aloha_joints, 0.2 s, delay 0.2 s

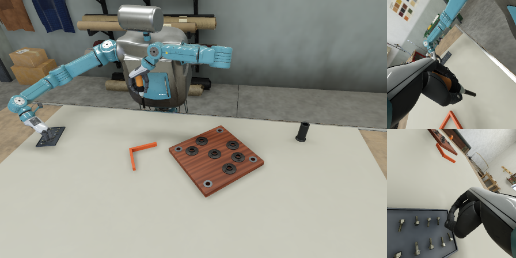R joints 78 54 -56 53 112 -75 -76, 615 -404 780, 5 9 -99, 44 89 11, 0, tips 18 40 106, 19 54 107, 7 44 64. L joints 125 39 -85 128 100 -58 12, 401 26 976, 9 1 -100, -17 99 -1, 22, tips 15 -22 124, 25 -60 126, 6 -58 126. Torso joints 161. Base. Camera 1351 481 1550, -76 -16 -63, -18 98 -3
[2.180, 0.677, -1.491, 2.227, 1.744, -1.007, 0.202, 0.23, 0.015, -0.022, 0.124, 0.025, -0.060, 0.126, 0.006, -0.058, 0.126, 1.360, 0.938, -0.983, 0.926, 1.959, -1.311, -1.321, 0.00, 0.018, 0.040, 0.106, 0.019, 0.054, 0.107, 0.007, 0.044, 0.064, 0.161, 0.000, 0.000, 0.000]

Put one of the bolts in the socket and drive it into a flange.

[2.181, 0.677, -1.490, 2.226, 1.746, -1.009, 0.201, 0.08, 0.016, -0.034, 0.122, 0.023, -0.053, 0.124, 0.006, -0.055, 0.125, 1.339, 0.976, -0.938, 1.050, 1.998, -1.309, -1.361, 0.00, 0.018, 0.043, 0.104, 0.020, 0.051, 0.105, 0.007, 0.044, 0.064, 0.161, 0.000, 0.000, 0.000]
